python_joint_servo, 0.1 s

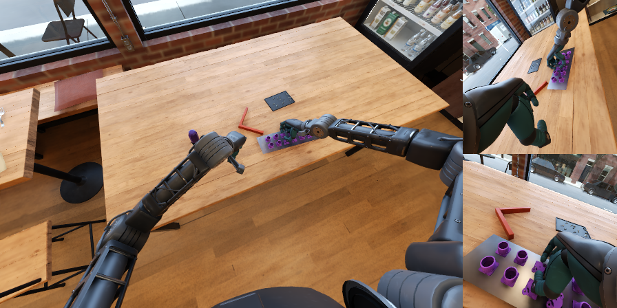R joints 84 67 -120 90 84 -18 30, 552 -375 5, -6 26 -96, 100 5 -5, 11, tips 17 29 107, 17 66 108, 7 44 68, -10 42 60. L joints 41 10 -56 106 29 -83 22, 461 -100 143, 0 0 -100, -71 71 0, 20, tips 17 -22 106, 17 -71 108, 6 -44 74, -10 -40 66. Torso joints 321. Base. Head -15 66. Camera 218 -15 703, 40 -10 -91, -25 -97 0
right.servo_j([1.458, 1.164, -2.094, 1.567, 1.468, -0.306, 0.521])
right.gripper.move(0.011)
right.move_thumb(0.017, 0.029, 0.107)
right.move_index(0.017, 0.066, 0.108)
right.move_middle(0.007, 0.044, 0.068)
right.move_ring(-0.010, 0.042, 0.060)
left.servo_j([0.711, 0.179, -0.985, 1.856, 0.514, -1.441, 0.380])
left.gripper.move(0.020)
left.move_thumb(0.017, -0.022, 0.106)
left.move_index(0.017, -0.071, 0.108)
left.move_middle(0.006, -0.044, 0.074)
left.move_ring(-0.010, -0.040, 0.066)
torso.move(0.321)
base.move(0.000, 0.000, 0.000)
head.move(-0.256, 1.149)

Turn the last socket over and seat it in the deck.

right.servo_j([1.459, 1.167, -2.094, 1.572, 1.460, -0.306, 0.529])
right.gripper.move(0.014)
right.move_thumb(0.017, 0.027, 0.107)
right.move_index(0.018, 0.066, 0.108)
left.move_index(0.017, -0.071, 0.107)
head.move(-0.255, 1.149)
